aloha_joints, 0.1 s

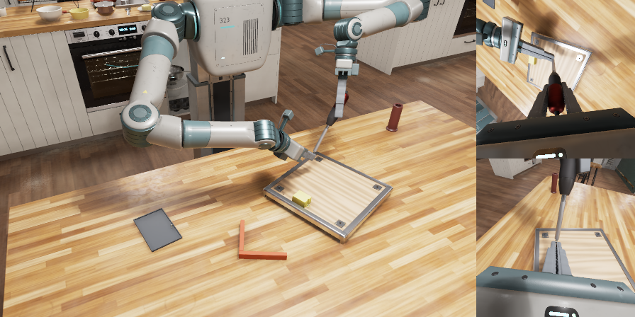R joints 66 31 -89 104 -80 39 -43, 511 83 109, -13 78 -61, 99 17 0, 2. L joints 99 55 -99 139 -109 70 -44, 504 181 243, 35 -24 -90, -66 62 -42, 32. Torso joints 714. Camera 1320 -555 820, -74 34 -58, 42 91 0
[1.724, 0.958, -1.721, 2.433, -1.897, 1.220, -0.762, 0.25, 1.157, 0.542, -1.554, 1.819, -1.391, 0.680, -0.751, 0.01, 0.714]

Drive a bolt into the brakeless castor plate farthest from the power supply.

[1.725, 0.959, -1.720, 2.434, -1.896, 1.220, -0.763, 0.18, 1.157, 0.541, -1.554, 1.821, -1.391, 0.678, -0.749, 0.01, 0.714]
